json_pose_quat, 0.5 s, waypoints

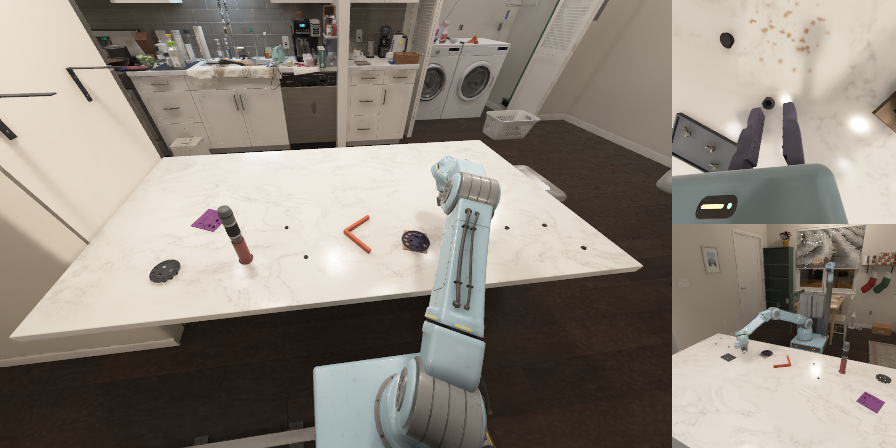R 594 -337 799, -42 -22 -88, -47 88 0, 23. Base. Camera 21 175 1396, 71 -8 -70, -12 -99 0
{"arm": {"position": [0.594, -0.337, 0.799], "rotation": [0.238, 0.235, -0.941, 0.060], "gripper": 0.023}, "base": [0.000, 0.000, 0.000]}

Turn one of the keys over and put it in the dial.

{"arm": {"position": [0.587, -0.356, 0.789], "rotation": [0.236, 0.498, -0.822, 0.144]}}
